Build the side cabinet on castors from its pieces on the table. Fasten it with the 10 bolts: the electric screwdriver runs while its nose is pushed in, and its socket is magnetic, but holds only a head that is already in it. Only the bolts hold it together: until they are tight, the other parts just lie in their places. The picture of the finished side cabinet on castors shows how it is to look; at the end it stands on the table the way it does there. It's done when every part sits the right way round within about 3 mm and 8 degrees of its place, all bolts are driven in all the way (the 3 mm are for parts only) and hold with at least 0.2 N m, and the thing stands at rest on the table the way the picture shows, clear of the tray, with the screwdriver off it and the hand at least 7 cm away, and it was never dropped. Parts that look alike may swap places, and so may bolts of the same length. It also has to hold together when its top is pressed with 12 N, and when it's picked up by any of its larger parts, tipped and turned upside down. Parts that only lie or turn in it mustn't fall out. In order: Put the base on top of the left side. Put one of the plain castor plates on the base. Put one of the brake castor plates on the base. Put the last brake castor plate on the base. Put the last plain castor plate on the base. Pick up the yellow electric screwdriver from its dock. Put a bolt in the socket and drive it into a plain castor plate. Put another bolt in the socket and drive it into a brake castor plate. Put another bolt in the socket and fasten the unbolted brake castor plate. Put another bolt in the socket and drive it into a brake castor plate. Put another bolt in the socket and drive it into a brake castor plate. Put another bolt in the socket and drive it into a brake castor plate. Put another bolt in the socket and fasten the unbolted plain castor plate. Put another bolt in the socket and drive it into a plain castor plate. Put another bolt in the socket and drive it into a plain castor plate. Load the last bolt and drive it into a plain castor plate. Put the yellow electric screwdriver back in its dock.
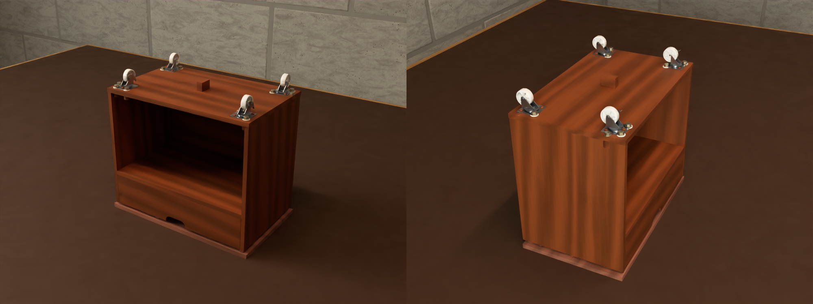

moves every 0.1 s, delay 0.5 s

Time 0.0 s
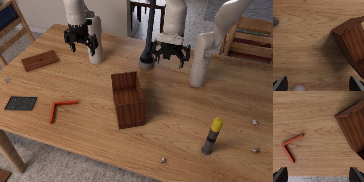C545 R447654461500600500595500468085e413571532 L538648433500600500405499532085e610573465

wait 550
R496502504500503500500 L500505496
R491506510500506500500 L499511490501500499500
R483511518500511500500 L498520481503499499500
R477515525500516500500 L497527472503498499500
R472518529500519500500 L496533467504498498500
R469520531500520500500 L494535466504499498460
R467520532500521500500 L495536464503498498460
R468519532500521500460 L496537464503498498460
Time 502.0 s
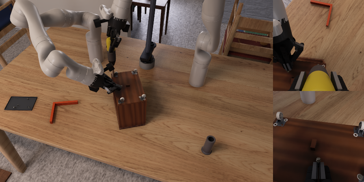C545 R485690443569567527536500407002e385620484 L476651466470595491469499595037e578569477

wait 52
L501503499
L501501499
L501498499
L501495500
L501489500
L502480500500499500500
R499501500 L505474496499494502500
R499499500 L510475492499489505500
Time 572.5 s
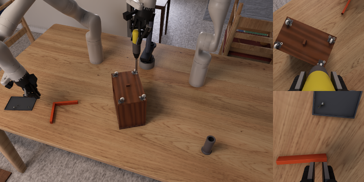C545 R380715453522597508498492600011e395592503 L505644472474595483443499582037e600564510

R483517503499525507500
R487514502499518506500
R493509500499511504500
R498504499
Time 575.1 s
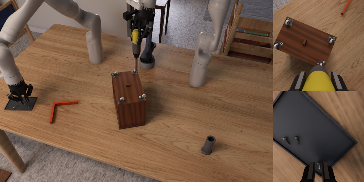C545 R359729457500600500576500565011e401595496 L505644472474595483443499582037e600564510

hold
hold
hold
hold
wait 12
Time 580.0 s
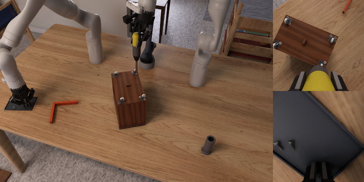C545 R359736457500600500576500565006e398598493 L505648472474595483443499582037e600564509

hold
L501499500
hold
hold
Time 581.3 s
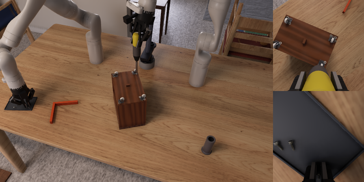C545 R359736457500600500576500565006e398598493 L505648472474595483443499582037e600564509

hold
hold
hold
hold
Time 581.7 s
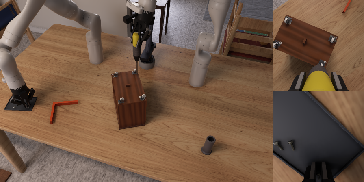C545 R359736457500600500576500565006e398598493 L505648472474595483443499582037e600564509

hold
hold
hold
hold
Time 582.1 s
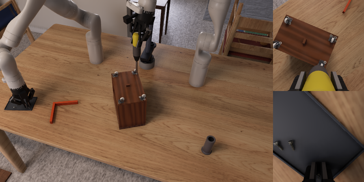C545 R359736457500600500576500565006e398598493 L505648472474595483443499582037e600564509

hold
hold
hold
hold
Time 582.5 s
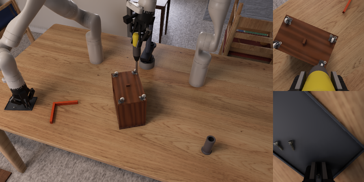C545 R359736457500600500576500565006e398598493 L505648472474595483443499582037e600564509

hold
hold
hold
hold
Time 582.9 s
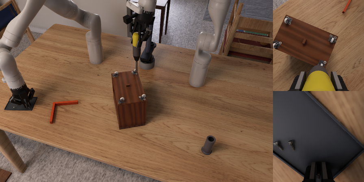C545 R359736457500600500576500565006e398598493 L505648472474595483443499582037e600564509

hold
hold
hold
hold
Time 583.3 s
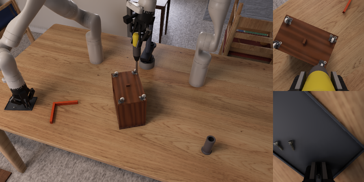C545 R359736457500600500576500565006e398598493 L505648472474595483443499582037e600564509

hold
hold
hold
hold
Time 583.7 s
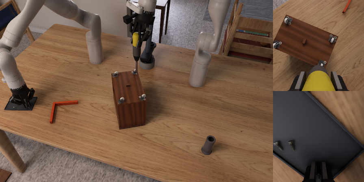C545 R359736457500600500576500565006e398598493 L505648472474595483443499582037e600564509

hold
hold
hold
hold
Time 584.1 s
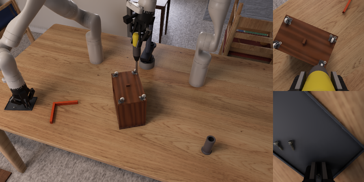C545 R359736457500600500576500565006e398598493 L505648472474595483443499582037e600564509

hold
hold
hold
hold
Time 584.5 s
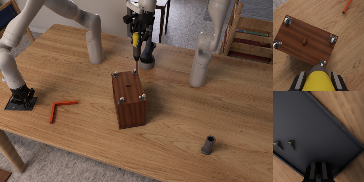C545 R359736457500600500576500565006e398598493 L505648472474595483443499582037e600564509

hold
hold
hold
hold
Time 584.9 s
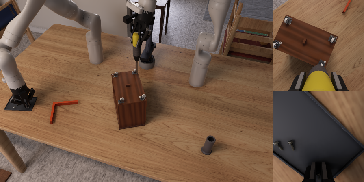C545 R359736457500600500576500565006e398598493 L505648472474595483443499582037e600564509

hold
hold
hold
hold
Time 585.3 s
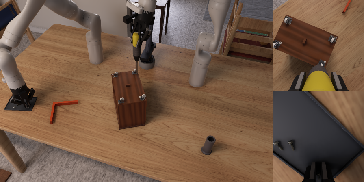C545 R359736457500600500576500565006e398598493 L505648472474595483443499582037e600564509

hold
hold
R501500500 L500499500
R501498500
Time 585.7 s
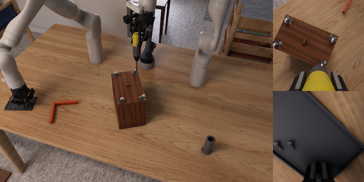C545 R359736457500600500576500565006e398598493 L505648472474595483443499582037e600564509

R499496501 L500501501
R496494502 L500502501
R494495505 L500503501
R493497508 L500503500
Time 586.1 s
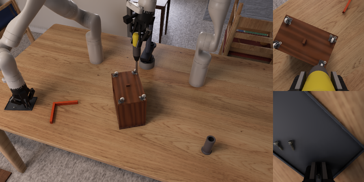C545 R359736457500600500576500565006e398598493 L505648472474595483443499582037e600564509

R494500509 L500504500
R495502507 L501504500
R497503504
R498504502 L501504500
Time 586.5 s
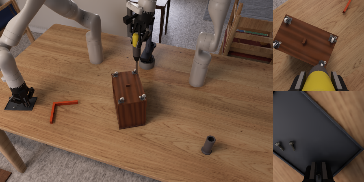C545 R359735457500600500576500565006e399598494 L505649472475595483443500582037e600564509

R500504501 L500504500
R500503500
hold
hold
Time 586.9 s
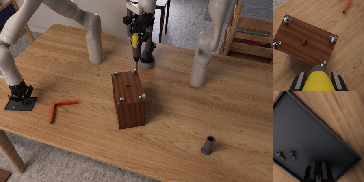C545 R356735461500600500576500565006e397597496 L505649472475595483443500582037e600564508

hold
L501504500
hold
hold
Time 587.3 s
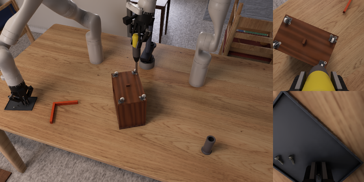C545 R356736461500600500576500565006e396598495 L505649472475595482443500582037e600564508

hold
hold
hold
hold
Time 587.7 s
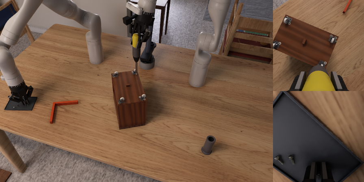C545 R356736461500600500576500565006e396598495 L505649472474595482443500582037e600564508

hold
hold
hold
hold
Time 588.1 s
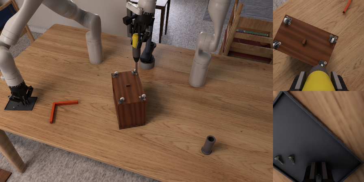C545 R356736461500600500576500565006e396598495 L505649472474595482443500582037e600564508

hold
hold
hold
hold
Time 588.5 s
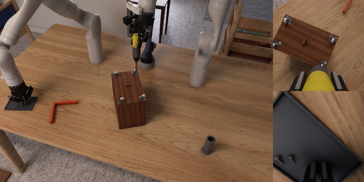C545 R356736461500600500576500565006e396598495 L505649472474595482443500582037e600564508

hold
hold
hold
hold
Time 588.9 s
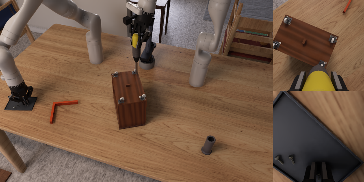C545 R356736461500600500576500565006e396598495 L505649472474595482443500582037e600564508

hold
hold
hold
hold
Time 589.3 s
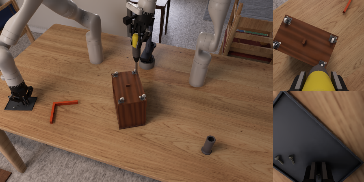C545 R356736461500600500576500565006e396598495 L505649472474595482443500582037e600564508

hold
hold
hold
hold
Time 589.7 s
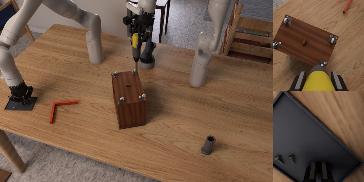C545 R356736461500600500576500565006e396598495 L505649472474595482443500582037e600564508

hold
hold
hold
hold
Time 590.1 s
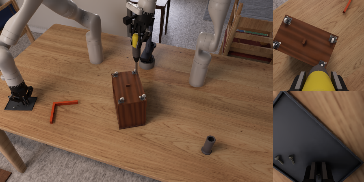C545 R356736461500600500576500565006e396598495 L505649472474595482443500582037e600564508

hold
hold
hold
hold
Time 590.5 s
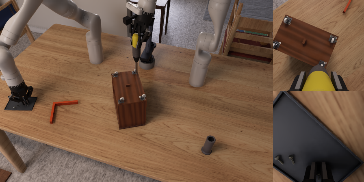C545 R356736461500600500576500565006e396598495 L505649472474595482443500582037e600564508

hold
hold
R500500500500500500504
hold
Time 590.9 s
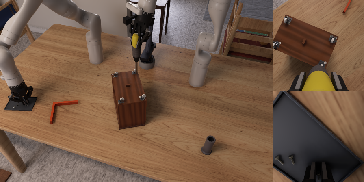C545 R356736461500600500576500565006e396598495 L505649472474595482443500582037e600564508

hold
hold
hold
R500497500 L501502500
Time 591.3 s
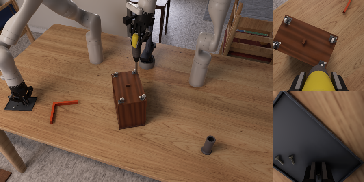C545 R356736461500600500576500565006e396598495 L505649472474595482443500582037e600564508

R501493499e500496505 L501501500
R504487495500500500503 L501500500
R507484492500500500503 L500499501
R508487489500500500497 L500498501
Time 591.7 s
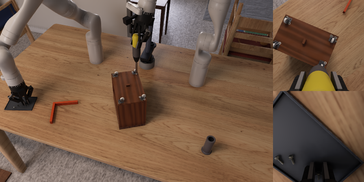C545 R356736461500600500576500565011e396598495 L505649472474595482443500582037e600564508

R507493492
R504497496 L500498500
hold
hold
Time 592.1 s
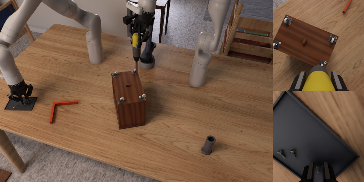C545 R357733460500600500576500565014e397596497 L505649472475595483443500582037e600564509

hold
hold
hold
hold
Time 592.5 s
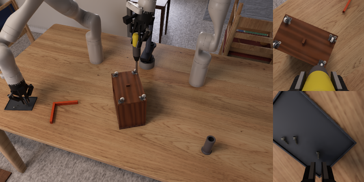C545 R360729457500600500576500565009e400595496 L505649472475595483443500582037e600564508

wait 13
R500503500
R500506500 L500500501
R500510500 L501501501
R499512500 L501501500
R500513500 L501502500
R501510500
R501506499 L501503500
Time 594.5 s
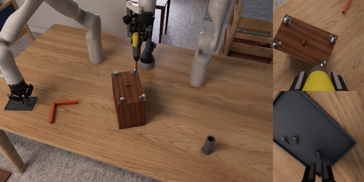C545 R359730457500600500576500565009e400595496 L505649472475595483443500582037e600564509

R500505500
L501503500
hold
R501502500500499500495 L500503500
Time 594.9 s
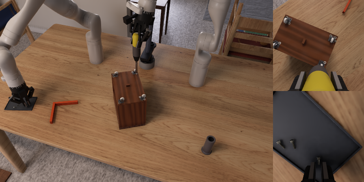C545 R359734457500600501576499565009e398598494 L505649472474595483443500582037e600564509

L500503501
L500504501
R500502501
L501503500
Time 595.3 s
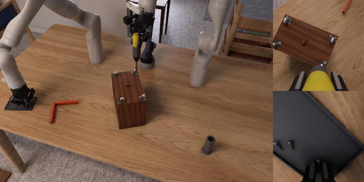C545 R360736457500600500576500565009e398598494 L505649472474595483443499582037e600564509

hold
hold
hold
hold
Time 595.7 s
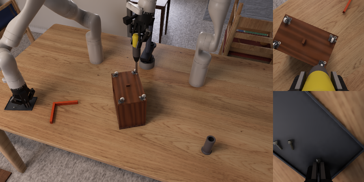C545 R360736457500600500575500566002e398598494 L505650472474595482443500582037e600564509

hold
hold
hold
hold
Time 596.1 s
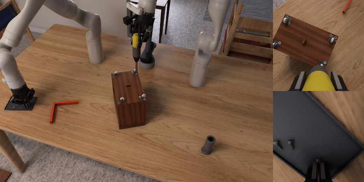C545 R360736457500600500575500566002e398598494 L505650472474595482443500582037e600564509

hold
hold
hold
hold
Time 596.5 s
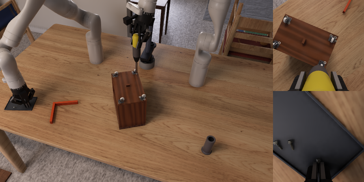C545 R360736457500600500575500566002e398598494 L505650472474595482443500582037e600564509

hold
hold
hold
hold
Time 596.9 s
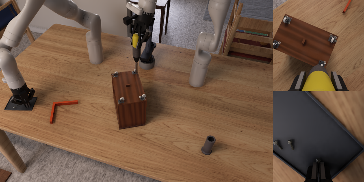C545 R360736457500600500575500566002e398598494 L505650472474595483443500582037e600564509

hold
hold
hold
hold
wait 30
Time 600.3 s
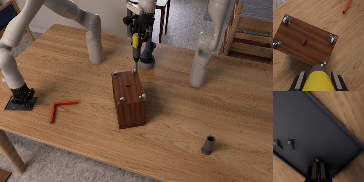C545 R360736457500600500575500566002e398598494 L505650472474595483443500582037e600564509

R500501501
R500498500
R501492500
R503481499499496500500
R508474500499491499500 L500503500
R516472501498483497500 L500503501
R526473500498475496500
R531474499496471497500
R537477499496469496500 L501503501
R538478500495469496500
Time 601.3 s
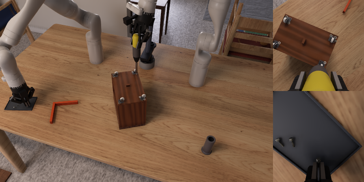C545 R360733457500600500574500568002e399596495 L505650472474595483443500582037e600564509

R540479499494469497500 L501503500
R541481500494469497500
R542483500494469497500
R540484500493470497500 L500503500
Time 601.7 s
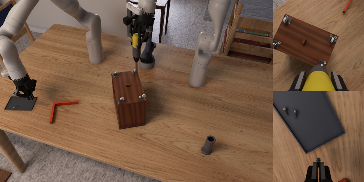C545 R371721457505600497547500588002e402587505 L505650472474595482443500582037e600564509

R541485499492470498500 L500504500
R541485500492470498500e501491520
R542484499491469498500
R540484500490470498500
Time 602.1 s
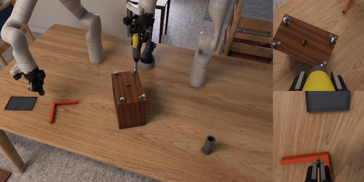C545 R388712457512599493502507600002e405580515 L505650472474595482443500582037e600564509

R541485500490470499500 L501504500
R542486499489470499500
R543487499489471499500
R543487500489471500500
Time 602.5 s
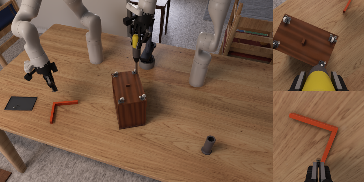C545 R403706457518598490462517591002e407576523 L505650472474595483443500582037e600564509

R542487499488471500500 L501504501
R543487499487471500500
R543488500487471501500
R543487501486471501500
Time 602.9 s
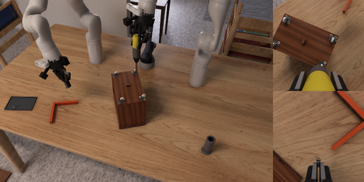C545 R421699457525596486427529561002e409573530 L505651472474595483443500582037e600564509

R543487501486472501500
R543489500485473501500
R544491499484472501500e492503498
R543493500484473502500
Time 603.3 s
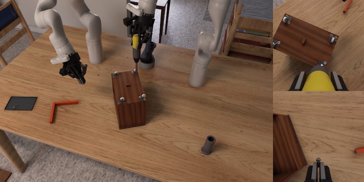C545 R442693457533592481407536512002e411571535 L505651472474595482443500582037e600564509

R543494500484473503500
R543497499484473503500
R539502498484476502500
R532508498487480502500
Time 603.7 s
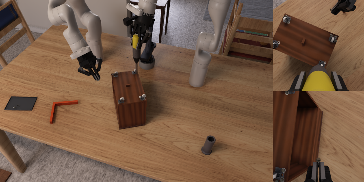C545 R461688458540589478411531465002e411570537 L505651472474595482443500582037e600564509

R523512499490486501500
R511512499495493500500
R503510499498498500500
R500506499
